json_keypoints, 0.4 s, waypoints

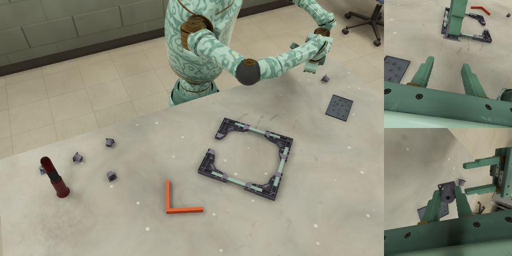R 563 -44 206, -3 57 -82, -9 82 57, 25. L 561 35 182, 0 -90 -44, -100 1 -2, 52. Base. Camera 590 -1281 1086, -28 60 -75, 90 43 0
{"right": {"points": [565.7, -112.4, 305.2, 564.7, -62.8, 193.6, 560.5, -25.7, 219.3]}, "left": {"points": [561.4, 142.9, 235.1, 525.5, 35.7, 181.1, 597.2, 34.9, 182.7]}, "base": [0.0, 0.0, 0.000]}

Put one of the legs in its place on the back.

{"right": {"points": [571.6, -186.6, 298.8, 574.0, -136.6, 189.3, 562.5, -122.3, 197.4]}, "left": {"points": [575.5, 167.0, 240.6, 540.6, 79.7, 157.8, 607.9, 63.9, 177.2]}, "base": [-0.1, -0.1, 0.000]}
